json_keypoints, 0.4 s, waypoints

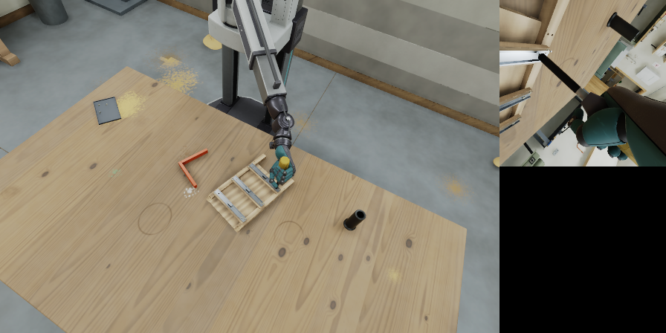R 669 507 143, 97 -18 -13, 15 96 -22, 0, tips 36 64 103, 19 32 73, 5 29 74, -8 26 68, -20 28 67. Base. Camera 1121 610 943, -50 -21 -84, -49 87 7
{"arm": {"points": [552.1, 528.9, 159.1, 667.6, 497.7, 145.1, 670.5, 517.0, 140.7], "thumb": [36.0, 63.6, 102.7], "index": [19.2, 31.5, 73.5], "middle": [5.2, 28.6, 74.3], "ring": [-8.0, 26.0, 68.3], "little": [-19.7, 27.7, 67.1]}, "base": [0.0, 0.0, 0.000]}

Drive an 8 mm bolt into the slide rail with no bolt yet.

{"arm": {"points": [552.2, 528.0, 155.2, 667.6, 496.9, 140.6, 670.5, 516.2, 136.2], "thumb": [34.4, 65.4, 101.3], "index": [19.4, 30.5, 66.5], "middle": [5.2, 28.5, 74.2], "ring": [-9.1, 26.0, 62.3], "little": [-17.9, 28.7, 52.1]}, "base": [0.0, -0.1, 0.000]}
